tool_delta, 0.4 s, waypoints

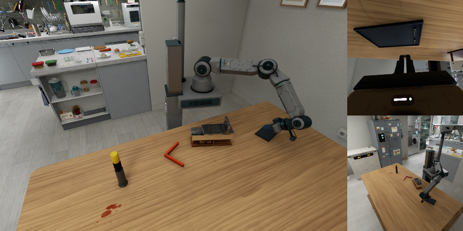R 580 747 886, -38 66 64, -82 8 -57, 6. Base. Camera 811, -1 59 81, 100 2 0

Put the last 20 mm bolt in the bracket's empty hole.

R416507432531529461494 B500500500
